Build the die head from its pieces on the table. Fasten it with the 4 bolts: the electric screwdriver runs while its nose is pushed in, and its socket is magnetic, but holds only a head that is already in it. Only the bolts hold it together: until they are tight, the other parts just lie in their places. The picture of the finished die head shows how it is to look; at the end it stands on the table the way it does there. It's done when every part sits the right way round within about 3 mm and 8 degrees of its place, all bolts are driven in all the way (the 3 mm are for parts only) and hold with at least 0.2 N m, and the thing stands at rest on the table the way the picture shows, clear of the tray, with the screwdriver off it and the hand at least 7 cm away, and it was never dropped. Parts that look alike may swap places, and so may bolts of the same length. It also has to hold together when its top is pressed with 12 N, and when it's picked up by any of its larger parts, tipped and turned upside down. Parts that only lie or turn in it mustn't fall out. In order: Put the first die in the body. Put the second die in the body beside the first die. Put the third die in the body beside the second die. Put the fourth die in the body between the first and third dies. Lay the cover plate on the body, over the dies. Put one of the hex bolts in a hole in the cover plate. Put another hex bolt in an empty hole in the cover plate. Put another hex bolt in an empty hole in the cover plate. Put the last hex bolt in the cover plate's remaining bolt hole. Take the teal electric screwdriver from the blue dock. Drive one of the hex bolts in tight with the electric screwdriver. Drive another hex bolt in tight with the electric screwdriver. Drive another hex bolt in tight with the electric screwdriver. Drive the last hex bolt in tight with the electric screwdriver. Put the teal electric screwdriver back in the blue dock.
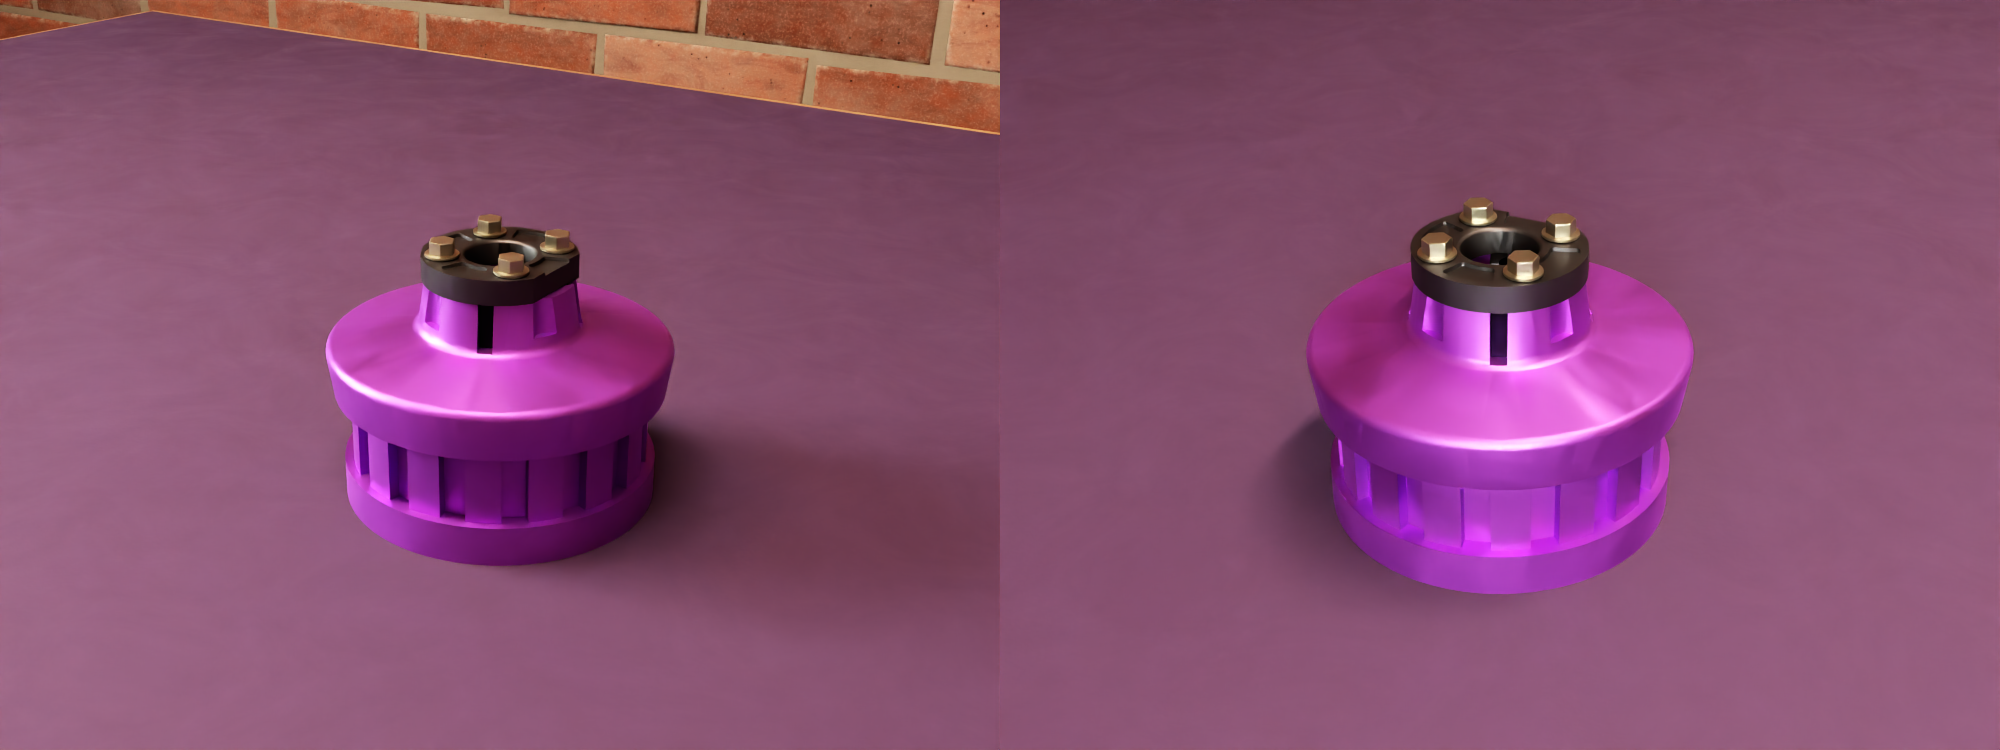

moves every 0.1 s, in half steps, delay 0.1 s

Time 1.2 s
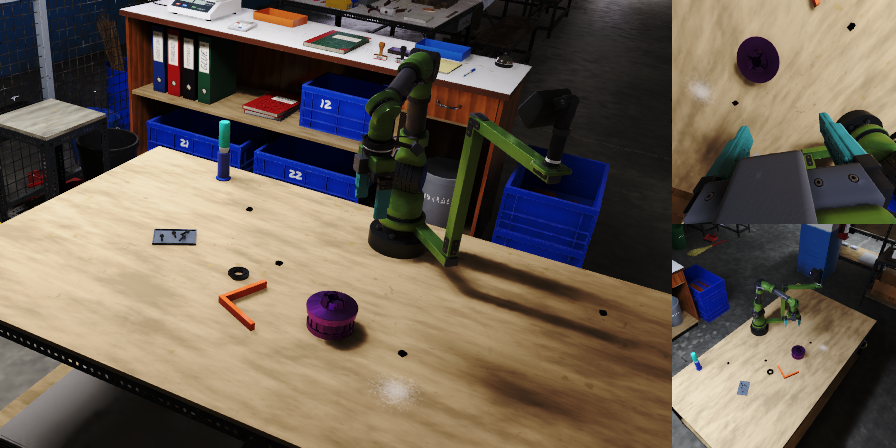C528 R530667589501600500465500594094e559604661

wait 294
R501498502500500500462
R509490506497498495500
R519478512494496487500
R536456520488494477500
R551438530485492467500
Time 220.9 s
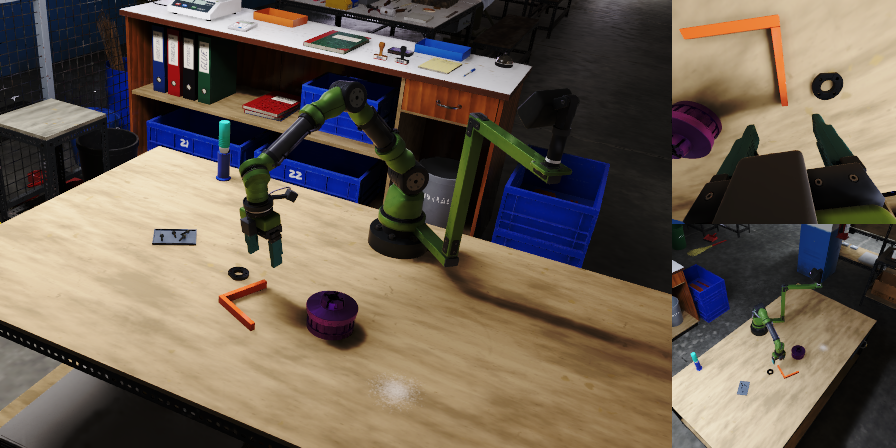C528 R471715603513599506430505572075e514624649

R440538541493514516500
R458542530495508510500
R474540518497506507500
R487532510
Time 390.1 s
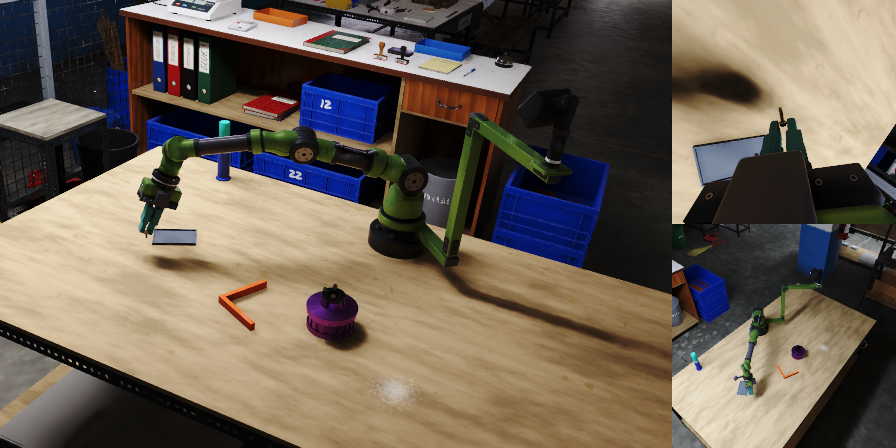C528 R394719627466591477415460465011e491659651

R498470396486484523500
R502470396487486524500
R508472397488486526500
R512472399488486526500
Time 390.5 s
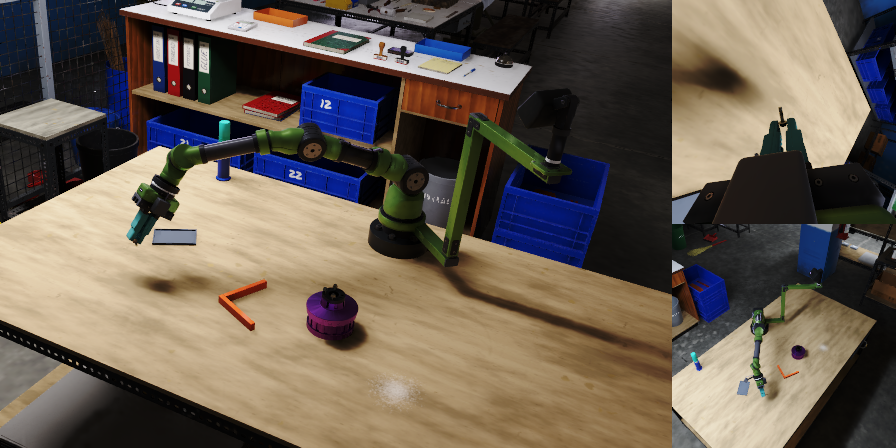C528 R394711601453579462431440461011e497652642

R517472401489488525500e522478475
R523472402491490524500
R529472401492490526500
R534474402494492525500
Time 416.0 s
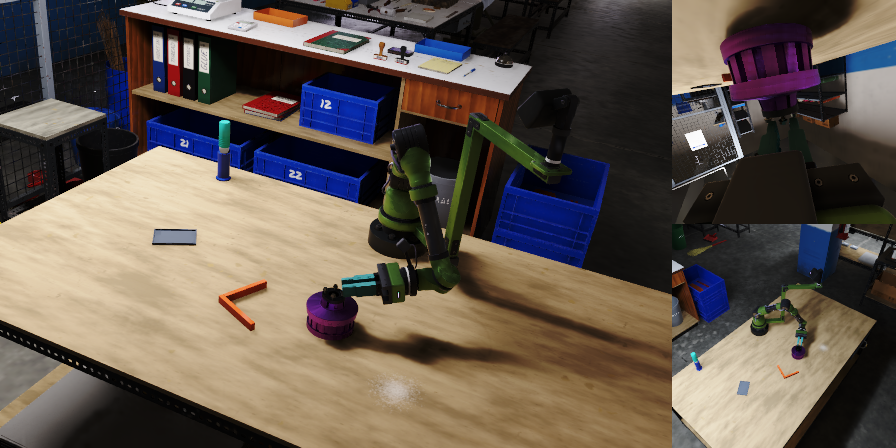C528 R519708569402517493508500400016e551635609

R492462537491518496540
R478464560486532492540
R463470578482540490540
R456476590480546491540e457470545
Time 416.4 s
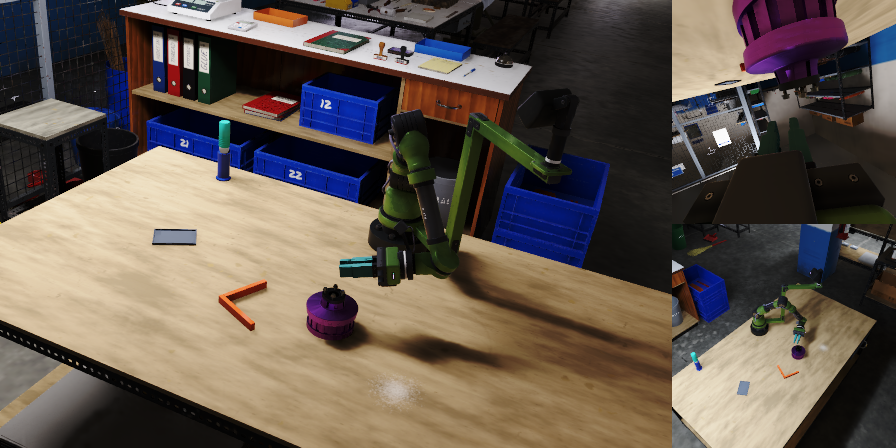C528 R516700579403521508490492401023e549628615

R455480595478548490533
R455482595476548491500
R455482595477548493500
R452480595475550494500e467470565
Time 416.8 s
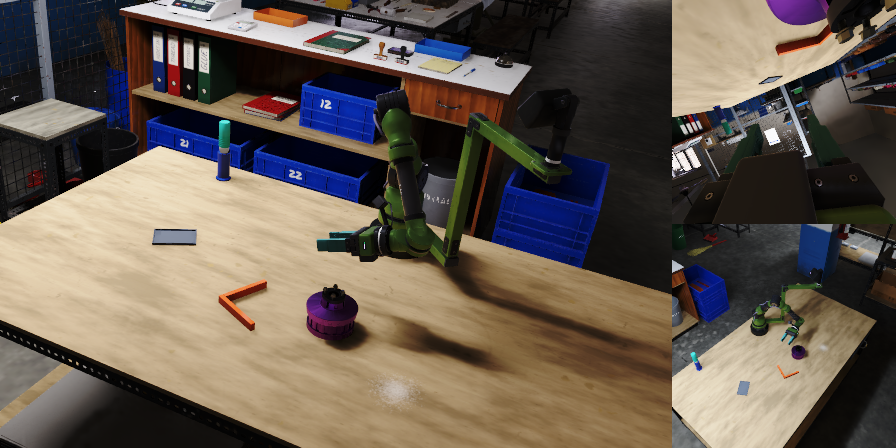C528 R506696600413531537455478414063e540621626

R454480593475550497500
R454484591475548497500
R456486590474546499500
R458484589472548500500
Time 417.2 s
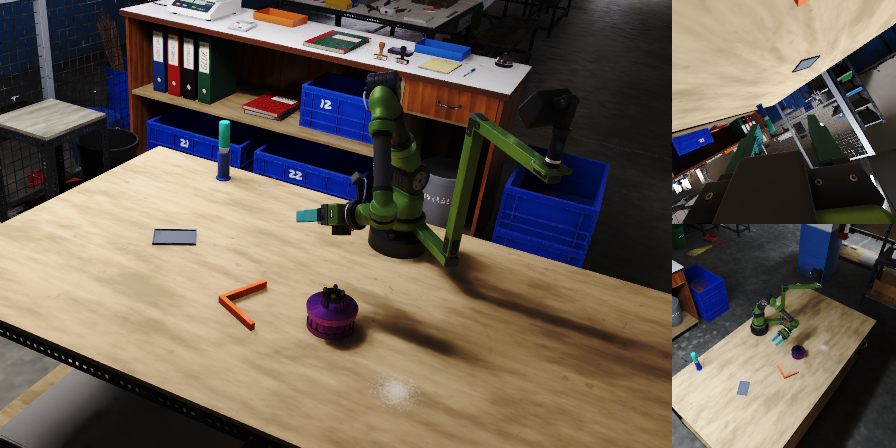C528 R496692620432544559427465442063e535615641

R458484589472548503500e504478565
R458486589473548505500
R461488589473548505500
R460488588472548508500
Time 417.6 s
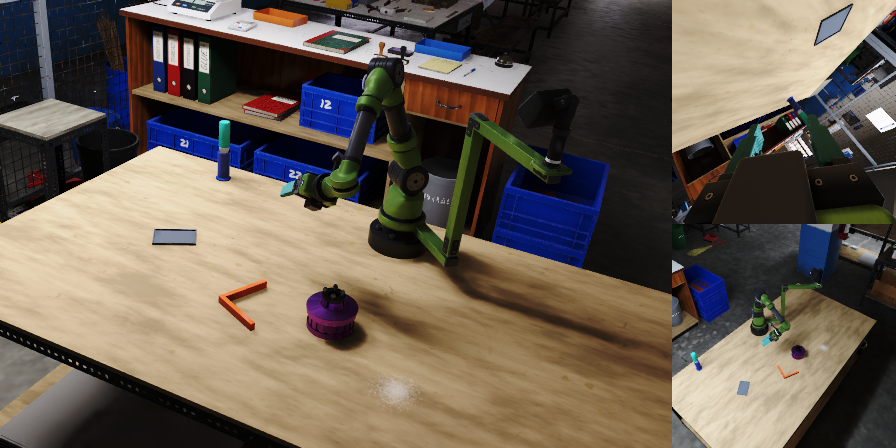C528 R487689640455556569413454481063e536610656

R458488586473546509500
R458488586471546510500
R458486586472548512500
R457488584474548516500
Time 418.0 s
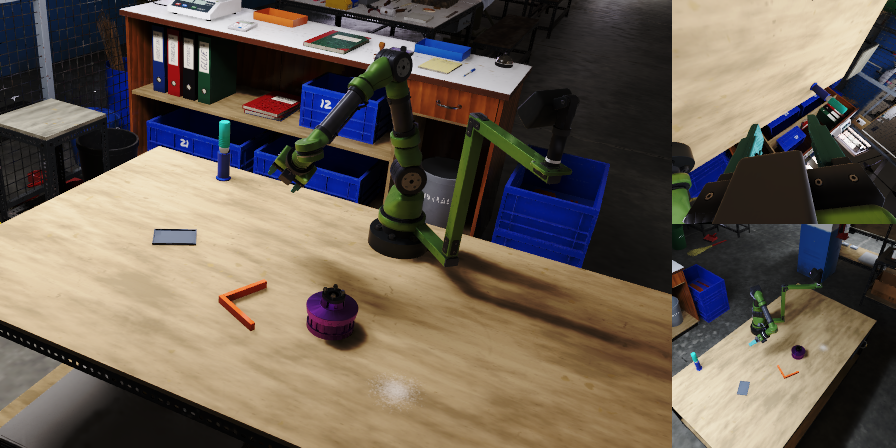C528 R478687659476569568417449523063e541607664

R457490584474546516500
R458490586475546517500
R460490585475548520500
R459490583475548520500
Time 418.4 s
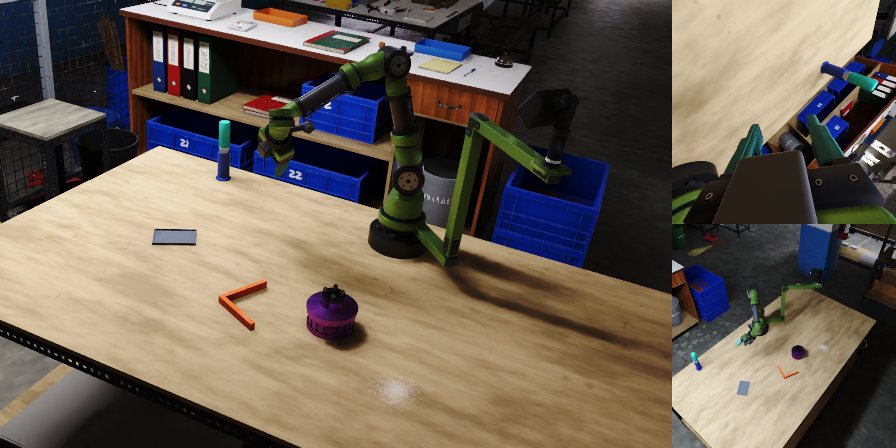C528 R469684678490580559440448560063e541607669

R457490584477548521500
R458490586478546522500
R457492587478546525500e478510537
R455492588479548527500
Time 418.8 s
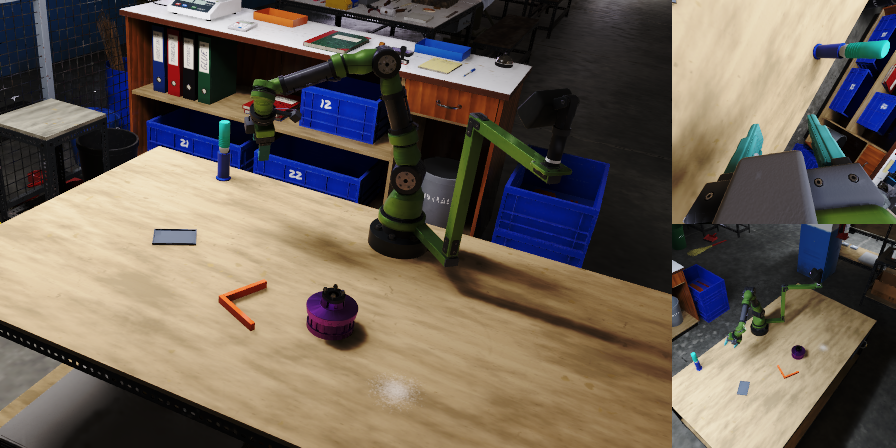C528 R459682696496589546475454585063e537608675

R454492586482548528500
R451492586482546528500
R450494587483546529500
R452494587484546531500
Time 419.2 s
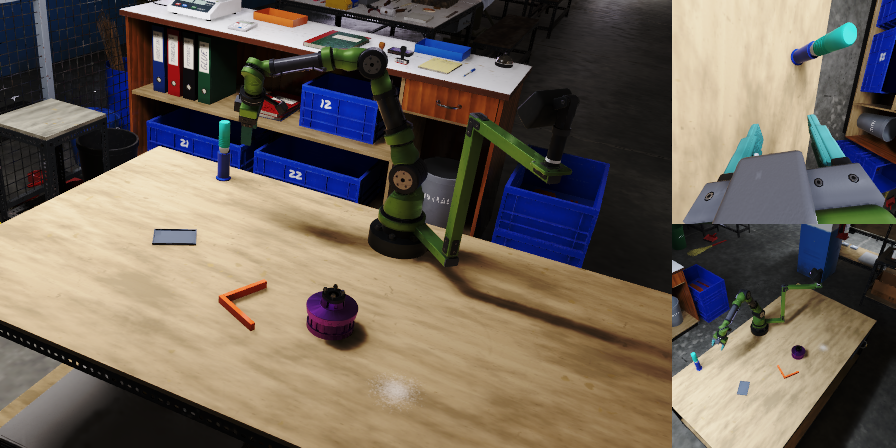C528 R449681715492594534517467593063e530612683

R453494589486546532500
R451496593486548532500
R454500591486546532500
R457502584491540531500
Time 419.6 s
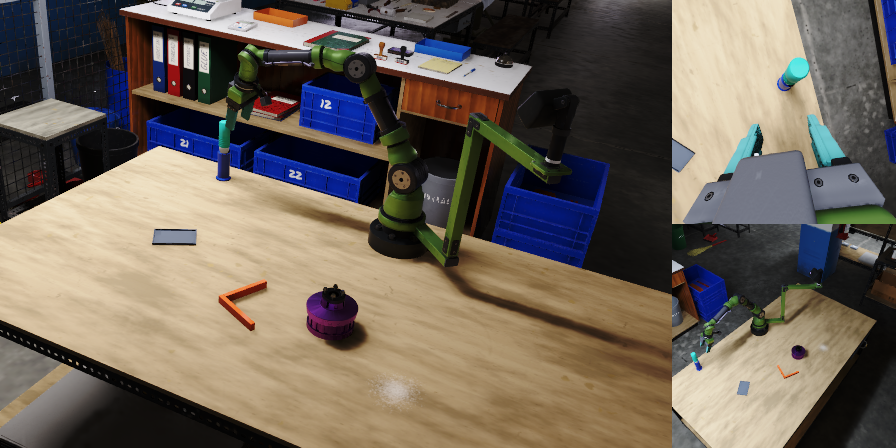C528 R437680738480594528559489580063e522620695

R466508567494532525500
R473518549495522515500
R483522529498510508500e481518507
R491520512
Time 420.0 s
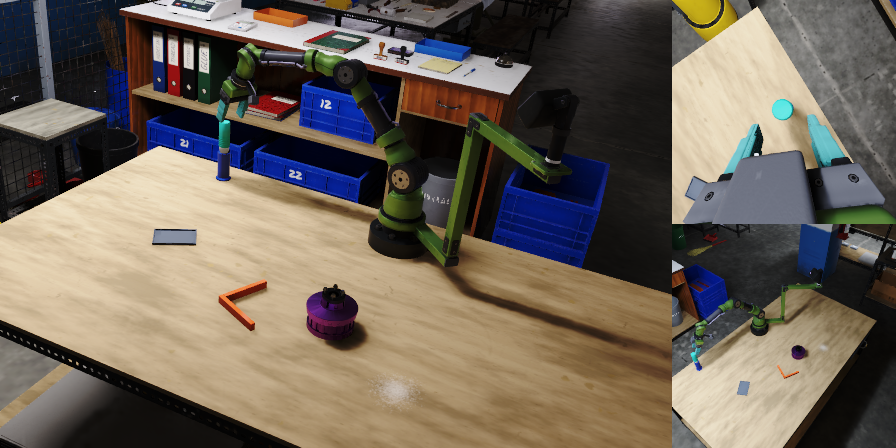C528 R431682749474592529573500569063e518625699

R495512503
hold
hold
hold
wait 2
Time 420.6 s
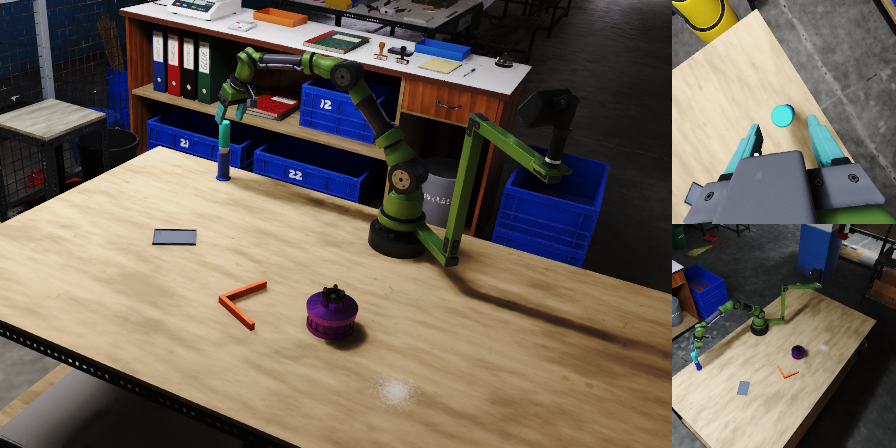C528 R430684750473592529573500569063e516626699

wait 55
R500502500498500501488
R498508501
R495516503500500500500
R491528508
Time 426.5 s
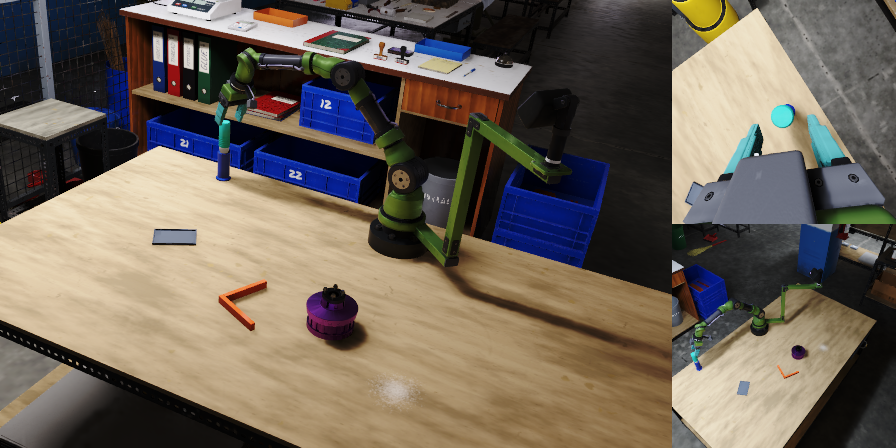C528 R430686750472592528573501569063e516626700

R488536512
R487542513
R488540514
R490530511
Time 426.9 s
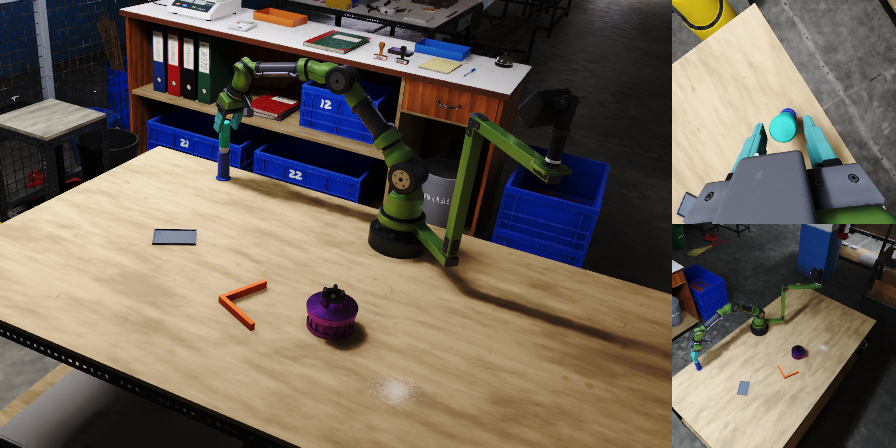C528 R427694753473592529573500569051e513630702

R492520507
R495512503
R497508502
hold
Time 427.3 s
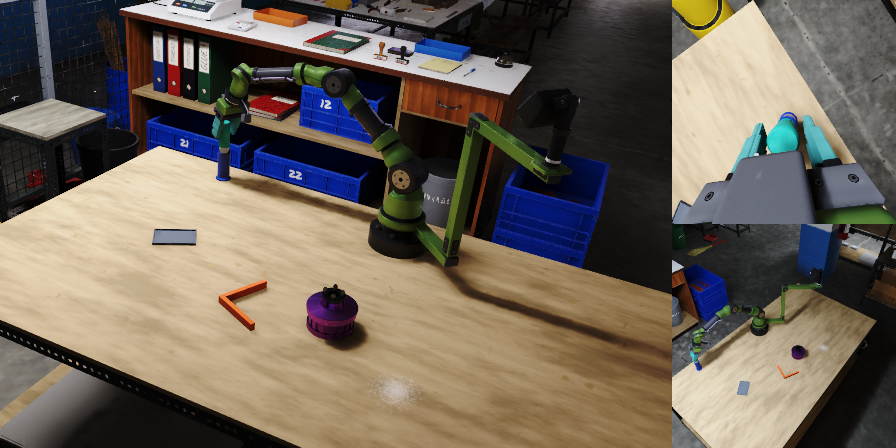C528 R426698754472592529573500569051e511633703

hold
R500498500500500500460
R500500500500500500460
R500500500500500500460
hold
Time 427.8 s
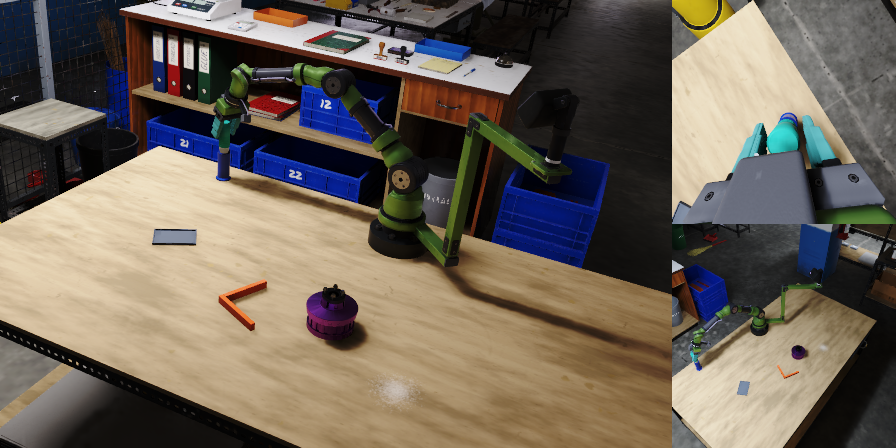C528 R426698754472592529573500569043e511633703

R502500499500500500462
hold
hold
hold
hold
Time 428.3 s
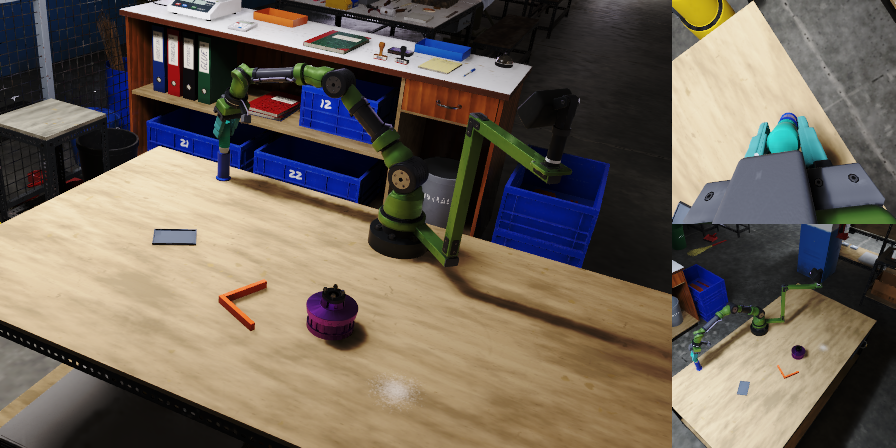C528 R426698754472592529573501569038e511633703

hold
hold
hold
hold
R500500500
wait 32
R500494500
R502484499
R502464499
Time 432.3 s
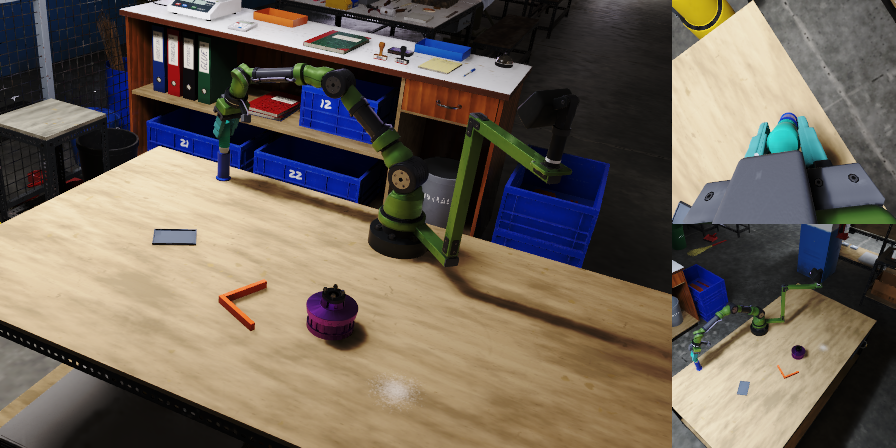C528 R426698754473592529573500568038e511633703

R500444500
R500430500
R499422498
R500420496
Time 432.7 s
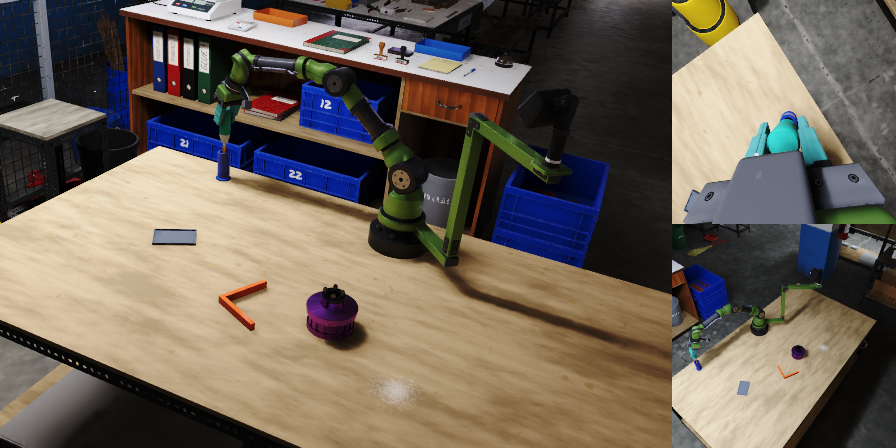C528 R426685754473592528573501569038e512632702

R504426488
R515446467496502498500
R528464446493502497500
R540484427491502496500
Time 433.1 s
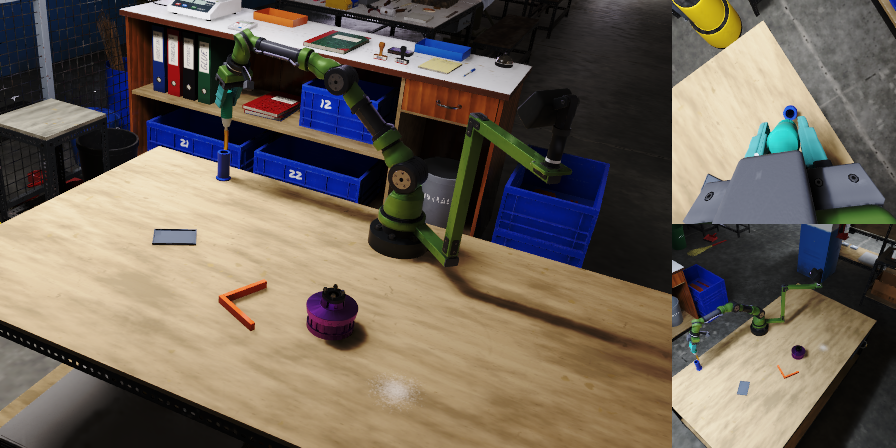C528 R429671747474593526573501568038e514627698

R548494413490502495500
R549500407489502493500
R549500407489502493500
R548500405490502492500
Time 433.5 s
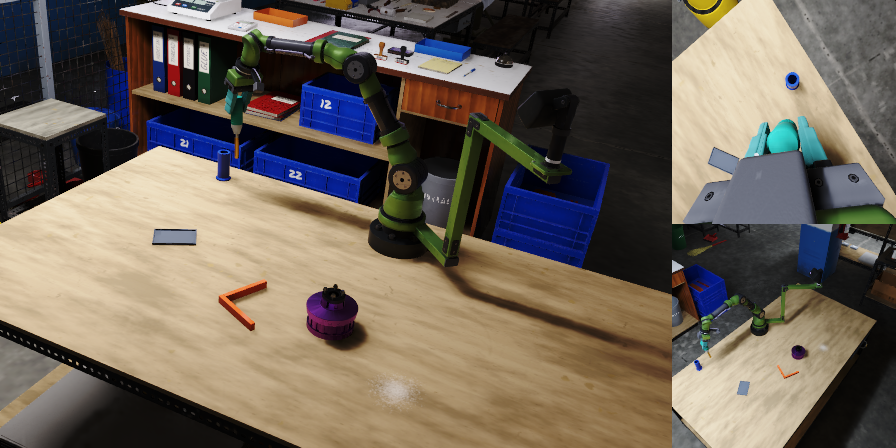C528 R440670727478596520574503567038e526615688

R547500404492502491500
R545498405493502492500
R544498406495502491500
R542498407497502490500
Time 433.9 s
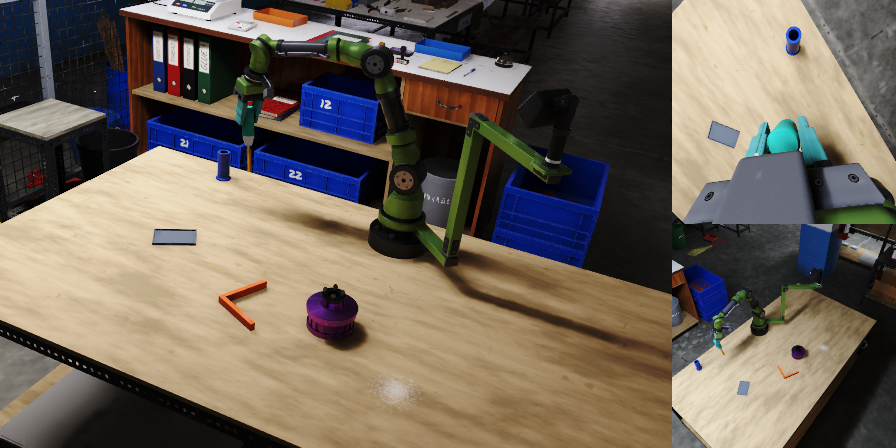C528 R449670709483597516575502566038e533610682

R543498409498502492500
R545498408499502494500
R546498407499502494500
R546498409500502493500
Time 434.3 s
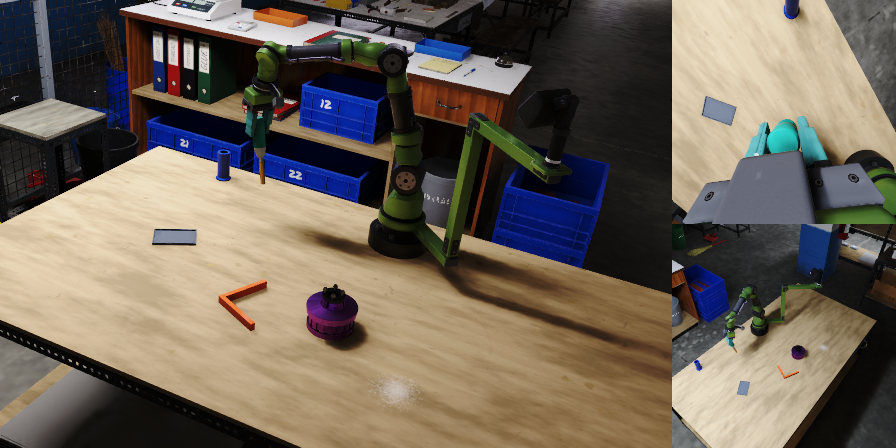C528 R459670689489598515576499564038e542606675

R543498413500502493500
R543498413501502495500
R543498413502502496500
R547498411502502496500
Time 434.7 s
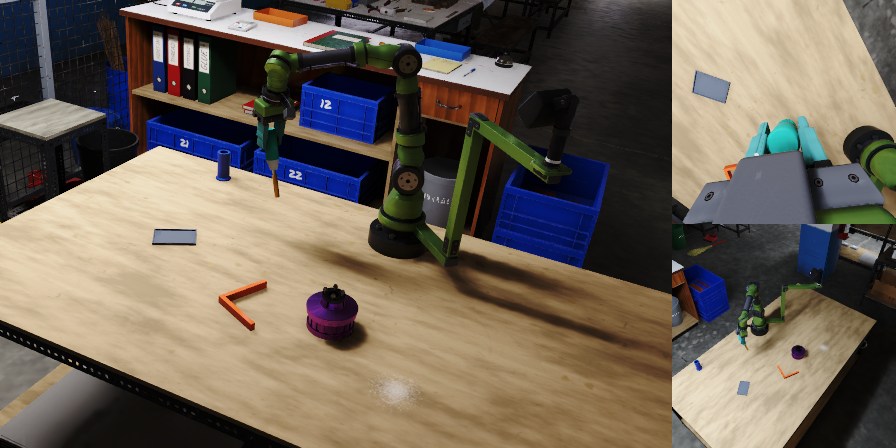C528 R469670669493598517577495563038e549605671

R548496410504502495500
R546496409505502497500
R542498411504502500500
R545498412504502500500
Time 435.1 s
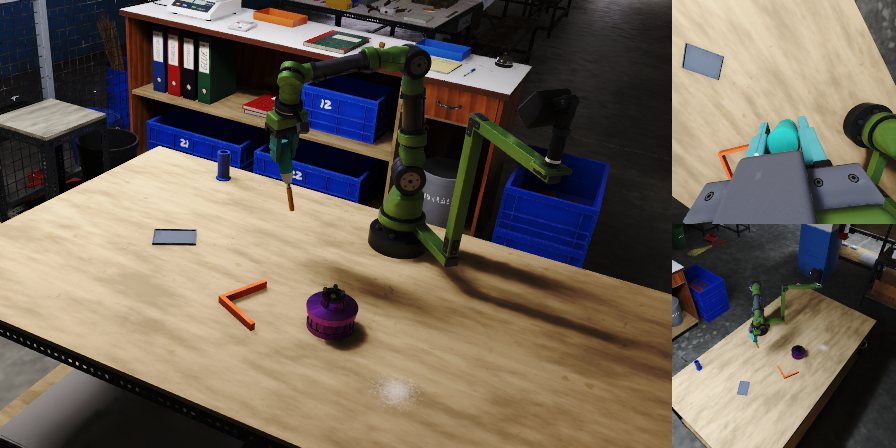C528 R479669650495598521578491562038e553604668

R545498412505502501500
R543498413505502501500
R543500413505502501500
R543498413505500504500
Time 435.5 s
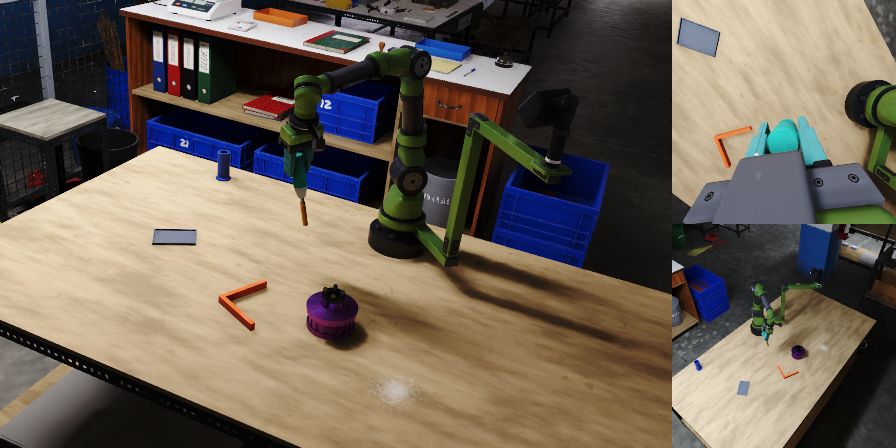C528 R489669631495597525579489560038e553604666

R542496414506500506500
R542496411504502507500e464510475
R543496409504502507500
R541496410503500510500
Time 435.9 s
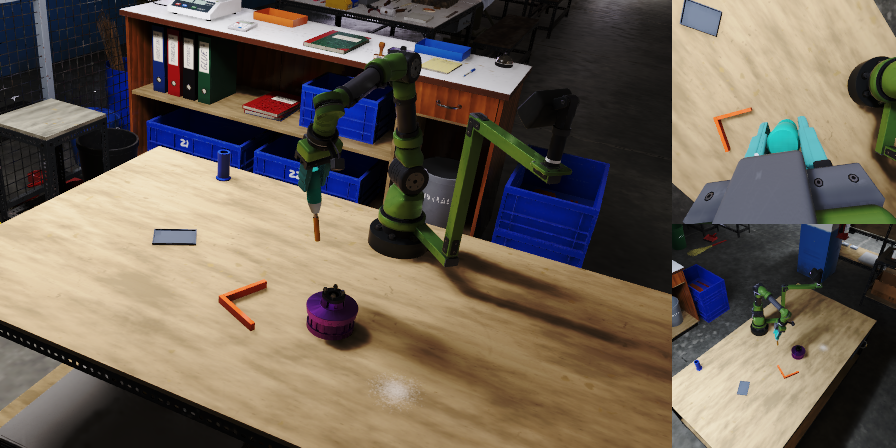C528 R498669611490595530580490559038e547606661

R542498407503500510500
R542498407503500510500
R540498408501500509500
R539498413499500510500
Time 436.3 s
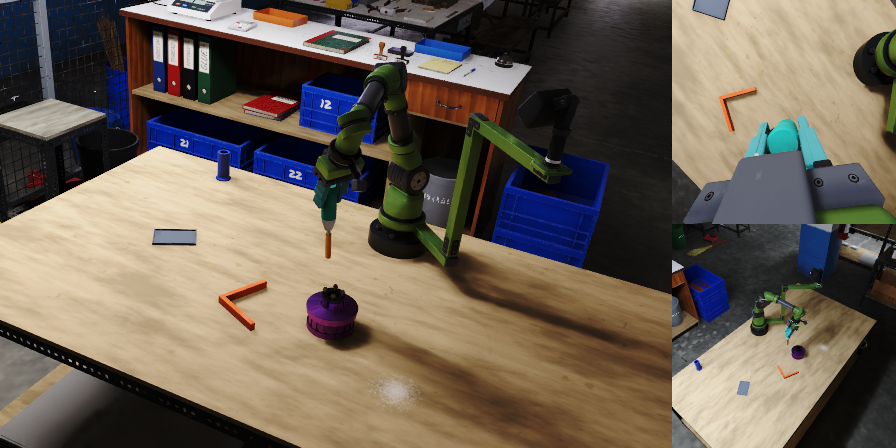C528 R508668588482593533581495558038e538612645

R535502423502500511500
R526510442501500509500
R516518465
R507520484
